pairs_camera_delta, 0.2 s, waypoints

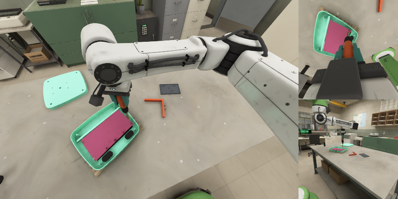R -111 9 414, -1 57 82, 100 8 -5, 30. Base. Head -20 56. Camera 1360, 0 -56 -83

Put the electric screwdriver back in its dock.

position x=-21 y=-1 z=-21 rotation rx=+0.5 ry=-8.9 rz=-13.3 grip=-30
